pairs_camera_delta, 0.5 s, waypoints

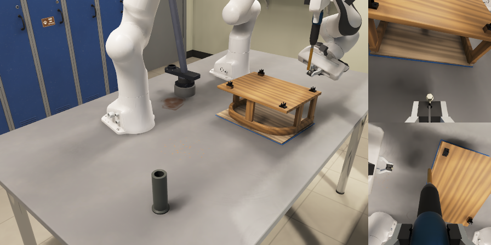R 478 -374 1176, 1 88 47, -50 41 -76, 34. L 539 -211 1400, -73 65 -20, -64 -56 52, 2. Camera 620, 0 -88 -47

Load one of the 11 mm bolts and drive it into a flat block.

R: position x=+0 y=-1 z=+0 rotation rx=+0.1 ry=-0.2 rz=+0.2 grip=-34 | L: position x=-42 y=+27 z=-93 rotation rx=-18.7 ry=+1.4 rz=+7.0 grip=-2
